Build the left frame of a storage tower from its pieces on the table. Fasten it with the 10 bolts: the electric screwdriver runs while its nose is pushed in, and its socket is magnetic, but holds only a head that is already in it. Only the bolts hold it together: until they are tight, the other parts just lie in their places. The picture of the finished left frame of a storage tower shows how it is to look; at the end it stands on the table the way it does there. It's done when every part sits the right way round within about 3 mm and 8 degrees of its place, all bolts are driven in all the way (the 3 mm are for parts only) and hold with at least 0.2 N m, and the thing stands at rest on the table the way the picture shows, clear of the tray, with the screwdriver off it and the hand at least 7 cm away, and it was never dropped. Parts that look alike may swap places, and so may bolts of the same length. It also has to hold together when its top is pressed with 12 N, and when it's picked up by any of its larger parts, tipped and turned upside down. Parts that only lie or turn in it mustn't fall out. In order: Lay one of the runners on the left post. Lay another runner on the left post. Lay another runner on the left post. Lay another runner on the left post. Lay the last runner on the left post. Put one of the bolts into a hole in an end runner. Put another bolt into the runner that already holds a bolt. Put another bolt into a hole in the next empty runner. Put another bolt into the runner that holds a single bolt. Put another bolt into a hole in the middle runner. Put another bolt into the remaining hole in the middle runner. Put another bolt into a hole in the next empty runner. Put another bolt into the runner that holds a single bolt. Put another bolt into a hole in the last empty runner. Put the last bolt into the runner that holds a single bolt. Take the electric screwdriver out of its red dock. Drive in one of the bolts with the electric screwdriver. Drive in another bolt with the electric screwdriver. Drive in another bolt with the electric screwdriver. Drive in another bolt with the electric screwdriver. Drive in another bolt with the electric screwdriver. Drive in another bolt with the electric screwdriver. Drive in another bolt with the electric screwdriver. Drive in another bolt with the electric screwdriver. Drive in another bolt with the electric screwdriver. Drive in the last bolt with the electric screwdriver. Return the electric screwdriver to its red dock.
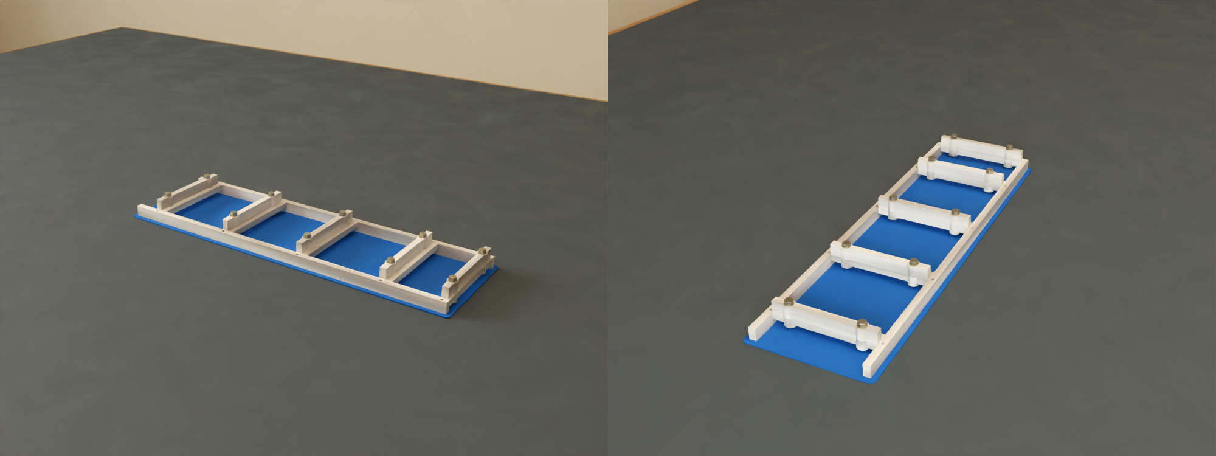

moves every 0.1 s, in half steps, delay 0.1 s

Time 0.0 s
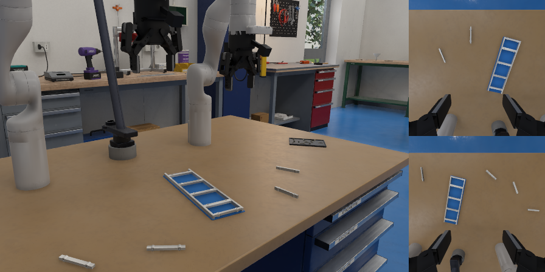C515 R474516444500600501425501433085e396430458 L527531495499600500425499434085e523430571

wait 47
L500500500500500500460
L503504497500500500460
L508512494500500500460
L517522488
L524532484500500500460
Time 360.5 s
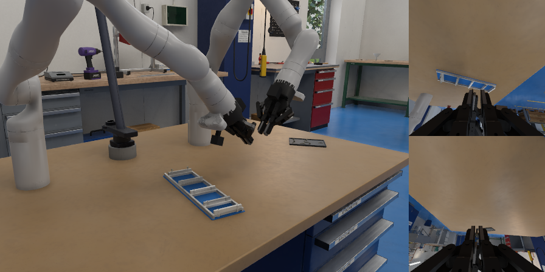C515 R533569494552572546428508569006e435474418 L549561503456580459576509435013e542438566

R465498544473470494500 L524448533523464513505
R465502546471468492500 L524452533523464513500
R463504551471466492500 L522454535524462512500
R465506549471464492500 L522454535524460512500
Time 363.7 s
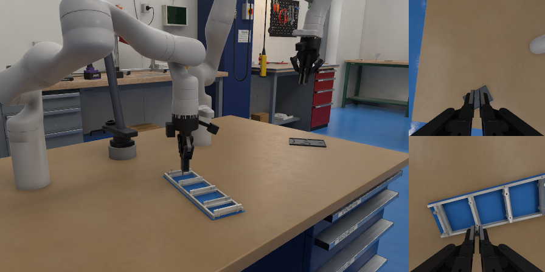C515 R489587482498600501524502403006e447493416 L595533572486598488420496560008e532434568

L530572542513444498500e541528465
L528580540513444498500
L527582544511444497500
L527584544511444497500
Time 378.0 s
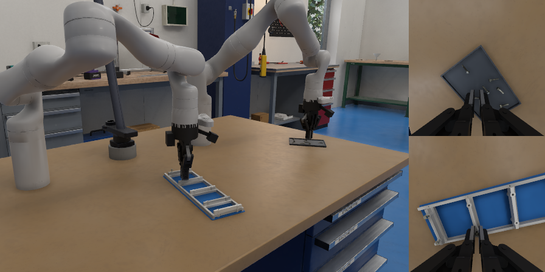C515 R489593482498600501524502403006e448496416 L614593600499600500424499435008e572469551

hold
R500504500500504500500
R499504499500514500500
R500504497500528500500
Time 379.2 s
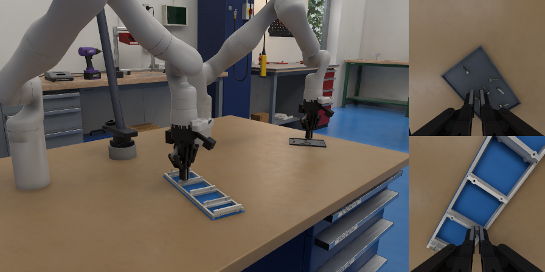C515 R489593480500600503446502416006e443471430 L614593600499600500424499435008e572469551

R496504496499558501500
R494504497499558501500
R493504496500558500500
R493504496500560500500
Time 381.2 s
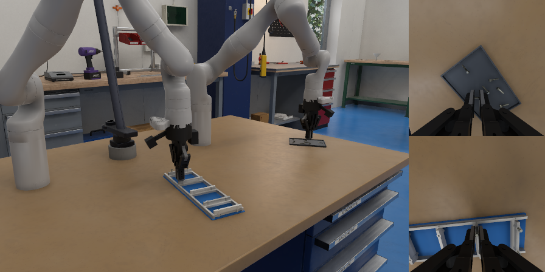C515 R484593480503600499469502595006e440451458 L614593600499600500424499435008e572469551

R497504506501560501500
R497504506501560501500
R497504506500560500500
R499504504499560501500
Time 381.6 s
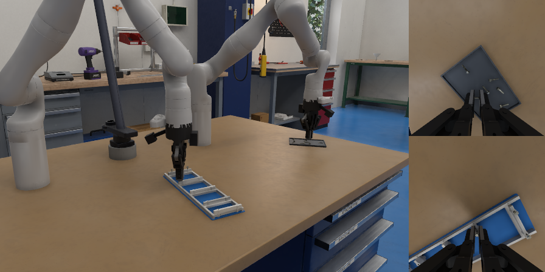C515 R483593482502600499513501599006e440449464 L614593600499600500424499435008e572469551

R500506506499560501500
R500506506500562500500
R500506506500562500500
R502504504501560501500
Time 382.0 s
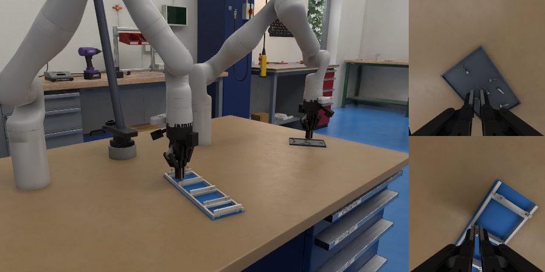C515 R484593483501600497556501583006e440448472 L614593600499600500424499435008e572469551

R502504504501560501500
R502504504500560500500
R502504504500560500500
R503504503500560500500
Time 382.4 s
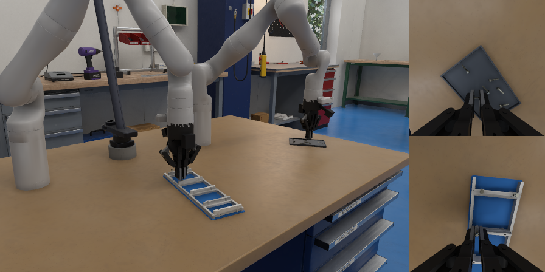C515 R485593484500600498586501550006e441448477 L614593600499600500424499435008e572469551

R503504503500560500500e505504521
R504504501499560501500
R504504501500560500500
R504504501500562500500
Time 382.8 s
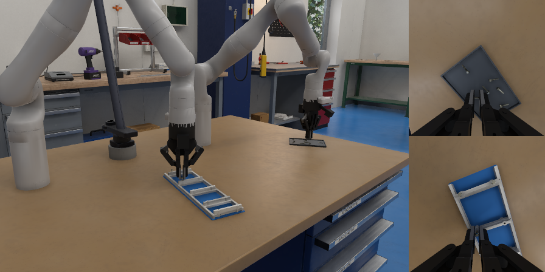C515 R486593484498600498600502508006e441448482 L614593600499600500424499435008e572469551

R503504500500562500500
R503504500500560500500
R504504498500560500500
R504504498499560501500
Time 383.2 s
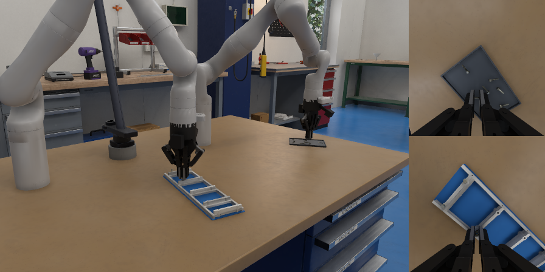C515 R487593484498600499595501468006e442448487 L614593600499600500424499435008e572469551

R504504498499560501500
R504504498500560500500
R503504497500560500500
R503504497500560500500
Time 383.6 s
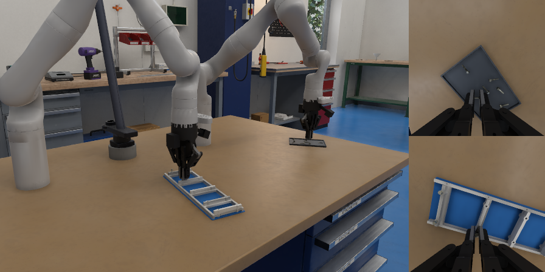C515 R488593483498600500567502426006e442449493 L614593600499600500424499435008e572469551

R501504499500560500500
R501504499500560500500
R501504499499560501500e503506520
R500502497499562501500
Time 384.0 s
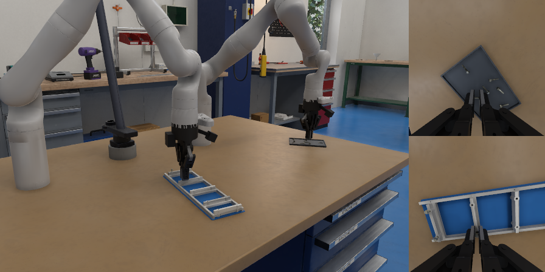C515 R489593482498600501528502404006e443450497 L614593600499600500424499435008e572469551

R500502497500562500500
R500502497500558500500
R500502497500548500500e502510530
R500502497500536500500e502512535
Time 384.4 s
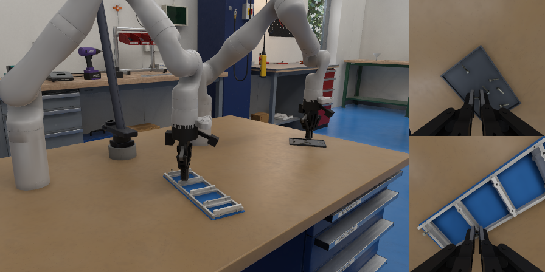C515 R489593481498600502485502401006e443451502 L614593600499600500424499435008e572469551

R500502500499520499500
hold
hold
hold
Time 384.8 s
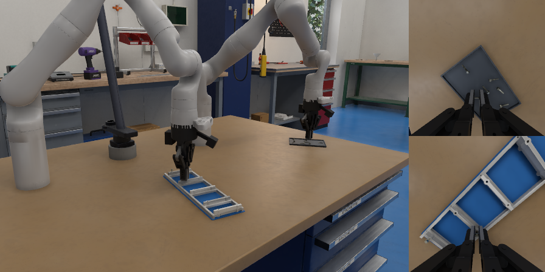C515 R489593481499600502472501404006e444453506 L614593600499600500424499435008e572469551

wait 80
R500502500500500500514
R500502500500500500508
hold
hold
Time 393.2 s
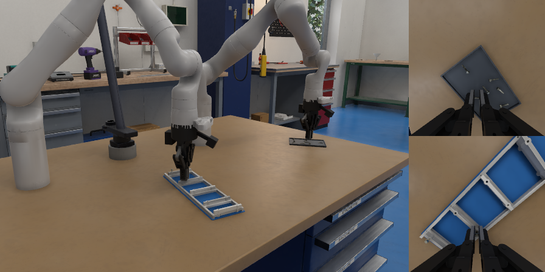C515 R489593481499600502472501404008e444453507 L614593600499600500424499435008e572469551

L500498500
R500494500 L499494501500506500500
R500488500500498500500e495498511 L499490501499514499500
R499482499500496500500 L497488500500524500500
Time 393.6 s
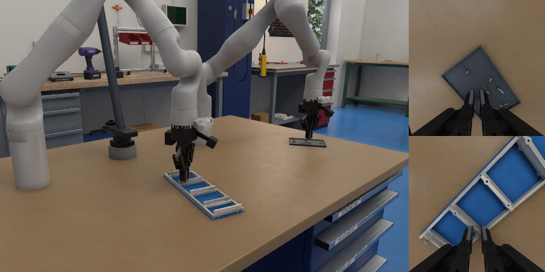C515 R489593480499600502472501404014e444453506 L614593600499600500424499435008e572468551

R493480499500492500500e489492509 L494488500500534500500
R488476489500486500500 L493488499500546500500
R480476486500478500500 L492490503500552500500
R472474480500468500500 L494494500500556500500
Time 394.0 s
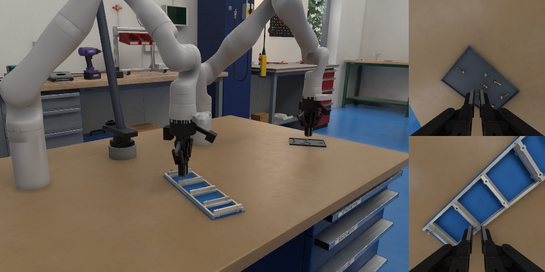C515 R488588480499600502478501402014e441451508 L613590601499600500410499457008e570464554

R464476477500460500500 L494494503500556500500
R459478470500454500500 L493494499500556500500
R455484469500450500500 L494492500501554499500
R454486467500448500500e463468437 L492496500500552500500
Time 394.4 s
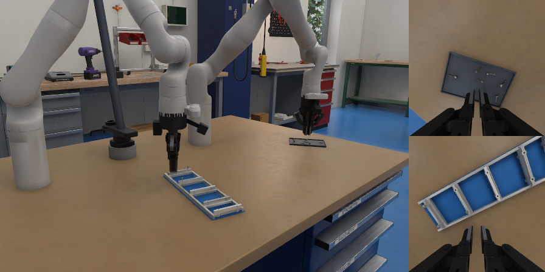C515 R481583475499600501506502400014e434444501 L612589601499600501400499498008e568459559

R452488469500446500500 L493496502500552500500
R454486467500446500500 L493496502500552500500
R454484467500448500500e459476456 L494494500500552500500
R452484469500448500500 L492496500500550500500
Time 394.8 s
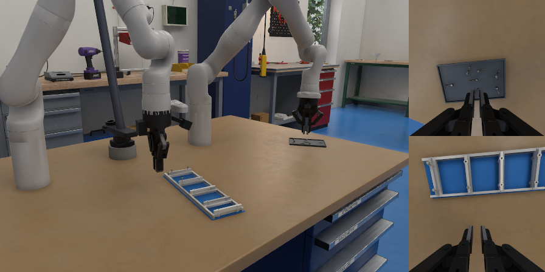C515 R470581469498600501545502411014e427438490 L611588601500600501407499536008e565455564

R454486470499448499500e456478456 L493494502500550500500
R452488469499446499500e453480445 L493500502500548500500
R452488466500444500500e449482438 L494508497500544500500
R449488466500442500500e446484438 L497516500500532500500
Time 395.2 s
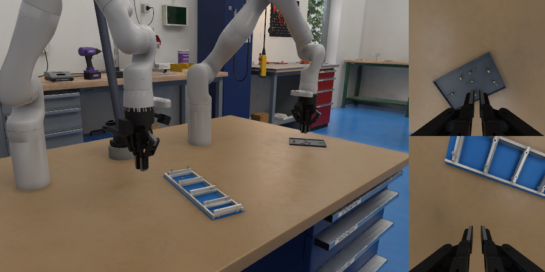C515 R460578462499600500576501435014e417433479 L609587601500600501427499568008e564452569

R449486466500442500500e443486444 L497522500500520500500
R451486468500446500500e443488452 L499524501500510500500
R457488470499450501500e448492462 L500520500499504499500
R464490474499458501500 L500512500
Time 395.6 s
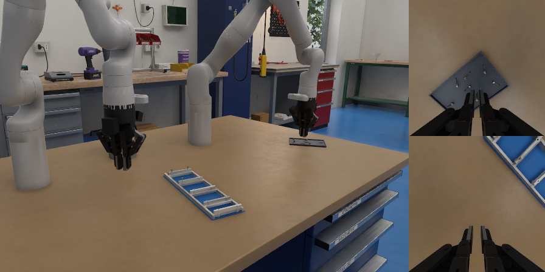C515 R449575455499600500596501472014e405430467 L609591601500600501440499580008e566453571

R470490480500466500500
R477492484500476500500 L500500500
R484496488500484500500
R490498493500490500500
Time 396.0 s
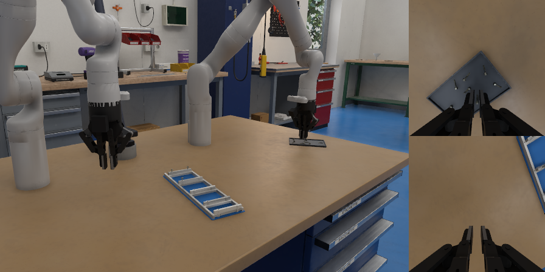C515 R442573451499600499600501499014e397429464 L609593601500600501440500580008e567453572

hold
hold
hold
hold
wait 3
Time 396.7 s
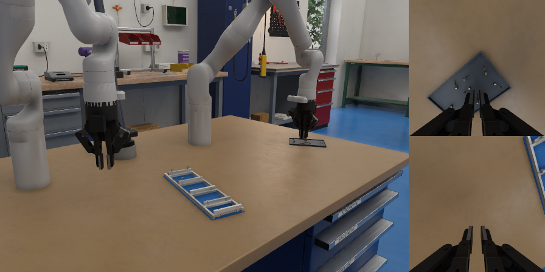C515 R441572450499600499600501503014e396429464 L609593601500600501440500580008e567453572

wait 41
L503502503
L504504504
L506506505
L506506505
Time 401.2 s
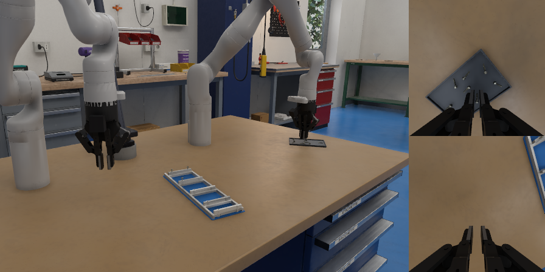C515 R441572450499600499600501503014e396429464 L609594602500600501440500580008e567454572

L506508505
L504508504
L501508501
L500508500
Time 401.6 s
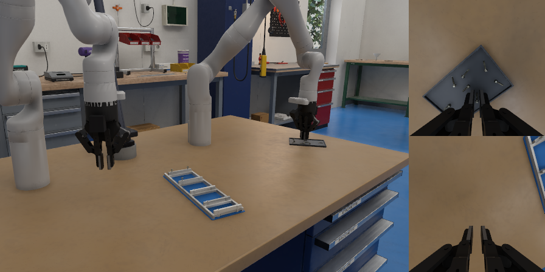C515 R441572450499600499600501503014e396429464 L610595603500600501440500580008e569455573

L500508500
L500508500
L500506500
L497508500
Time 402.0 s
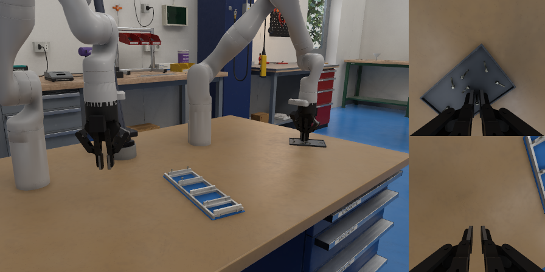C515 R441572450499600499600501503014e396429464 L610597603500600501440500580008e570456573

L497508500500500500497
L500500500
L500500500
hold
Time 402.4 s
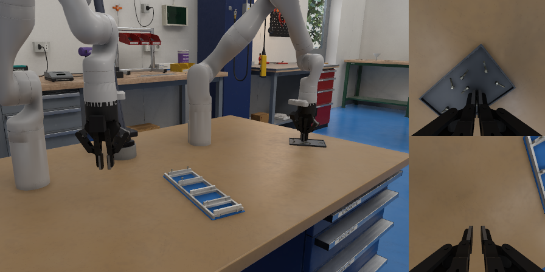C515 R441572450499600499600501503014e396429464 L610597603500600501440500580002e570456574

hold
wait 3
L499500501
hold
hold
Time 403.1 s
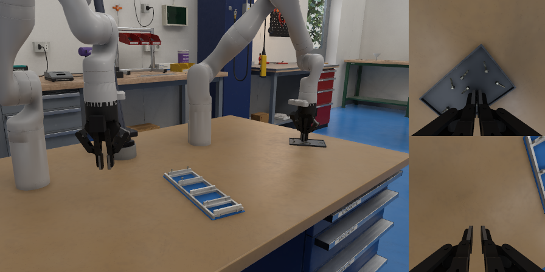C515 R441572450499600499600501503014e396429464 L610597603500600501440500580002e570456573

hold
hold
hold
hold
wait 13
